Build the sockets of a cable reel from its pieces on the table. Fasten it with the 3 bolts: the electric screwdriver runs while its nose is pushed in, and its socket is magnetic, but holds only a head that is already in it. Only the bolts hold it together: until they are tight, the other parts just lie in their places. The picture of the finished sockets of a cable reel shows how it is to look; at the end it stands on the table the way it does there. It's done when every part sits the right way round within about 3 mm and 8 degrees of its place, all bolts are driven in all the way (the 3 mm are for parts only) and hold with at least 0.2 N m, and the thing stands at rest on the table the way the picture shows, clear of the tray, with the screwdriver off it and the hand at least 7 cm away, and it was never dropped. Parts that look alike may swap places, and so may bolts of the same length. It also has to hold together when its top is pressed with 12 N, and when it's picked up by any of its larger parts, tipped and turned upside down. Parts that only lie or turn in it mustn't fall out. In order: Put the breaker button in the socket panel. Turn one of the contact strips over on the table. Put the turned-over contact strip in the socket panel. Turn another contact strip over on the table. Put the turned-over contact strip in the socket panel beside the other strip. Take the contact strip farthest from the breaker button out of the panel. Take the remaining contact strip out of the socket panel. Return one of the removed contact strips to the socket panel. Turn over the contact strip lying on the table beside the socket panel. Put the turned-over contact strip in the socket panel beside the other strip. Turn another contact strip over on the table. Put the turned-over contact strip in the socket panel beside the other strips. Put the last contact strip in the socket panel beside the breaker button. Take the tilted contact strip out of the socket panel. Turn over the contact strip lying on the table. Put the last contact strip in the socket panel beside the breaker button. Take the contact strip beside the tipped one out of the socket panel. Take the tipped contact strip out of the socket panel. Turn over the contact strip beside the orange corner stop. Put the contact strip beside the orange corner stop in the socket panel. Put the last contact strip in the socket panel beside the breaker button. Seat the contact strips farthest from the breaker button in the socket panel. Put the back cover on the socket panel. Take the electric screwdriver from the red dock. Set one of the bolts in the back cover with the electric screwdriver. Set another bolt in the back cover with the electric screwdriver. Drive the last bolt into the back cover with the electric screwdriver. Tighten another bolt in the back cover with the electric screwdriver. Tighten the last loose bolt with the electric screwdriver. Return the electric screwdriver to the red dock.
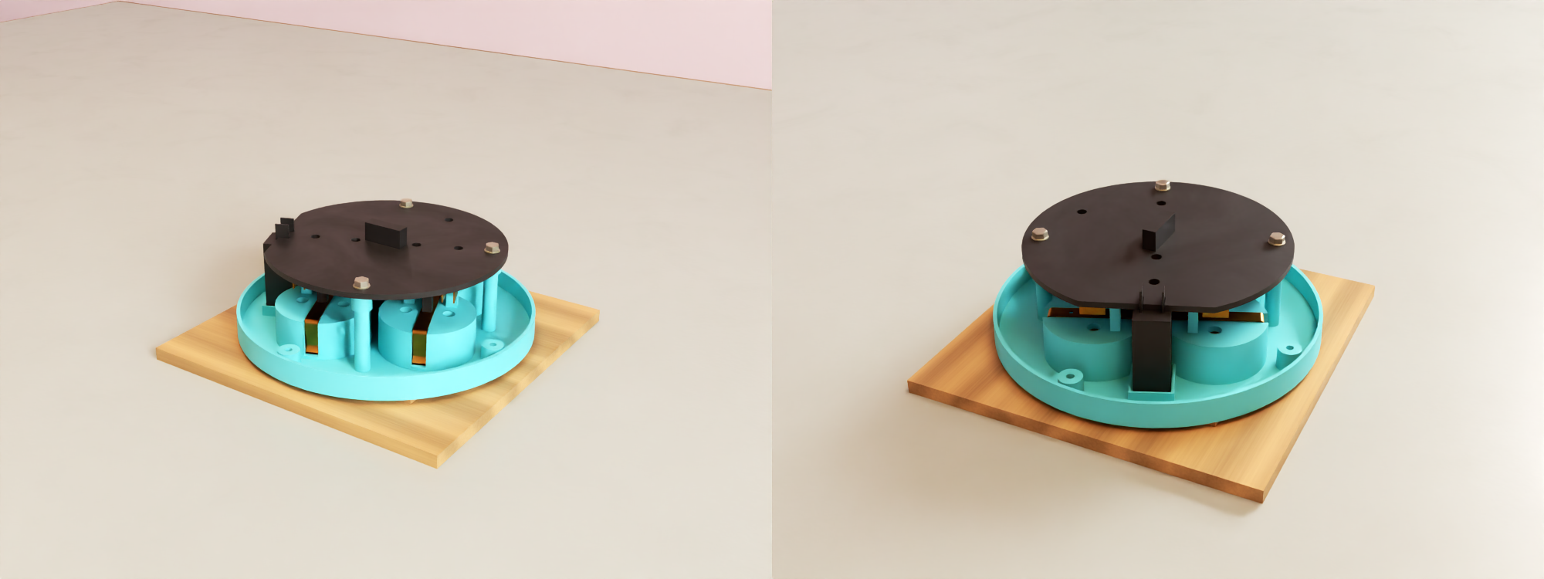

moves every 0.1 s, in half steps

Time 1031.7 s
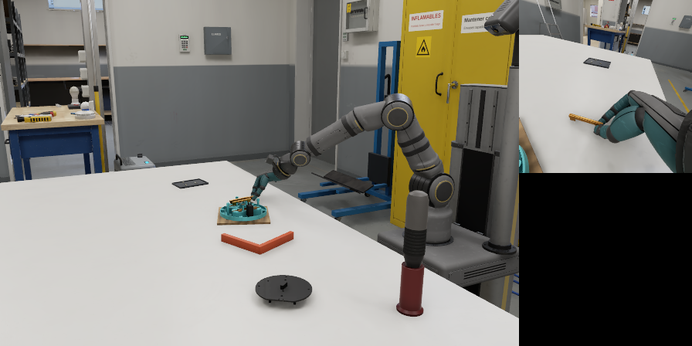C513 R491603622449582476462504592000t513532604i514545605m506537554e593530585

R500508500
R500500500
Rt500506498
hold
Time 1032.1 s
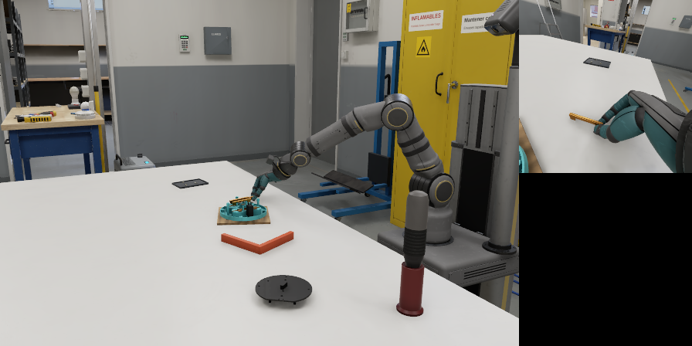C513 R491603622449582476462504592000t513532604i514545605m506537554e593530585

hold
Ri501494498
hold
hold
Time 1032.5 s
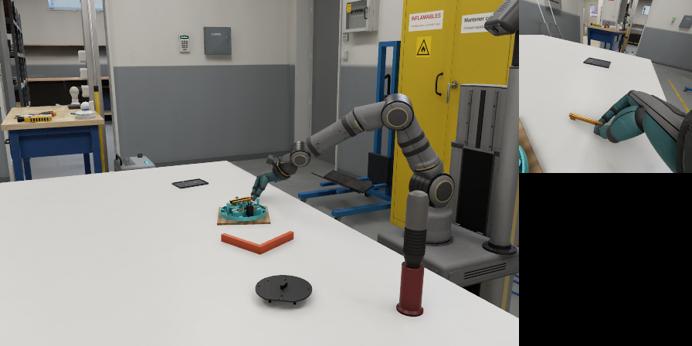C513 R491603622449582476462504592000t513532604i514545605m506537554e593530585

hold
hold
R500500500i501495498
Rt500502499i500498499
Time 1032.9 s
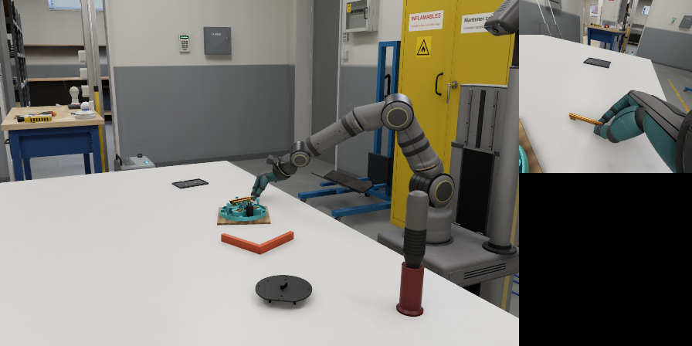C513 R491603622449582476462504592000t513532604i514545605m506537554e593530585

R502498499t500499500i500501500
Ri500501500
Rt500498500i500502500
Rt500498500i500502500
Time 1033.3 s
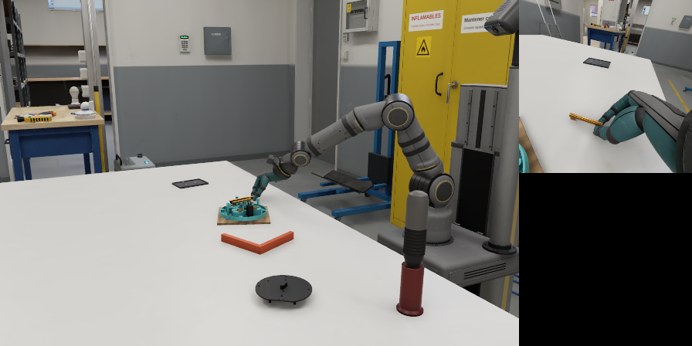C513 R491603622449582476462504592000t513530604i514547605m506537554e593530585

Rt500495500i499505500
Ri499506500m500500503
Rm500499506
hold
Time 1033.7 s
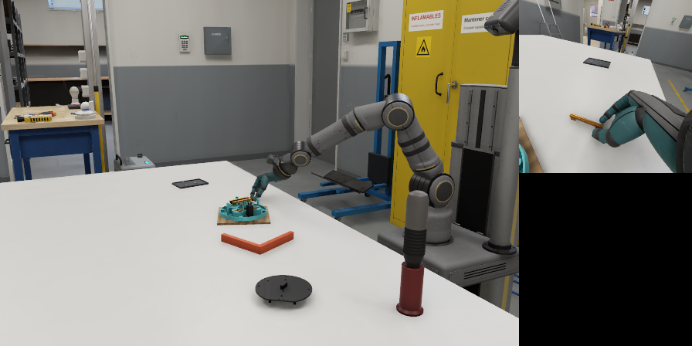C513 R491603622449582476462504592007t513526604i513553605m506537559e593530585

Rm499501503
Rm499500502
hold
hold
Rm500500501
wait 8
R498492501
R499482503
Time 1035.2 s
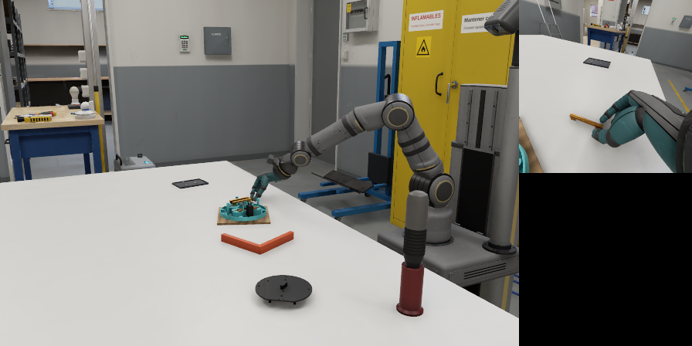C513 R491602622449582476462504592007t513526604i513553605m505537562e594530585

R505470502
R513462501
R520458502
R526460505
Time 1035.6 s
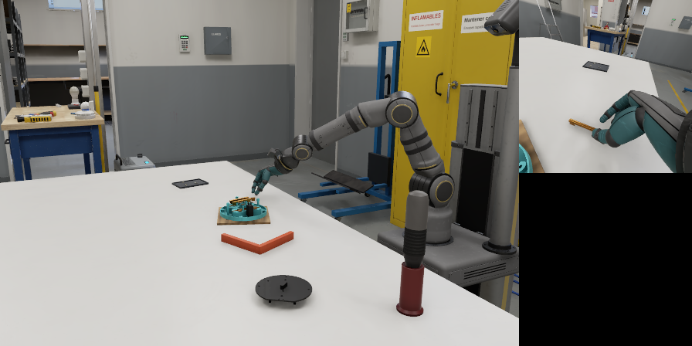C513 R493597622449582476462504592007t513526604i513553605m505537562e597528586

R522468506
R517476506
R510486504
hold
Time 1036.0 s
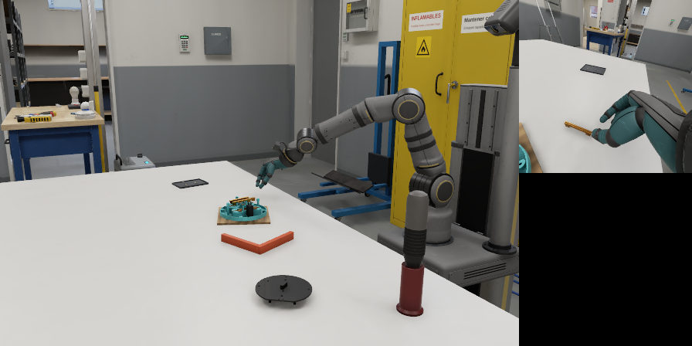C513 R496592623449582476462504592007t513526604i513553605m505537562e602526587

hold
hold
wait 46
R498496501
R498484501
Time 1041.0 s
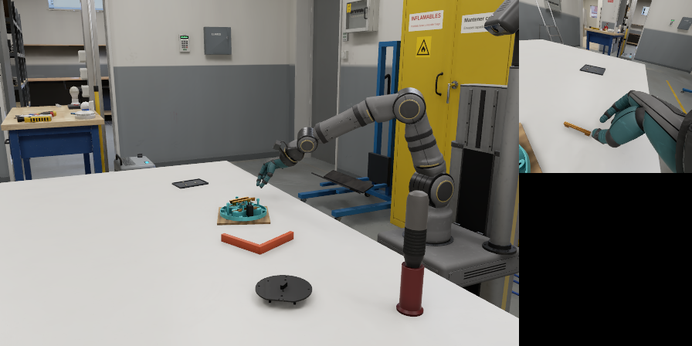C513 R496592623449582476462504592007t513526604i513553605m505537562e602526588

R498472501
R503458501
R503452501
R502458499
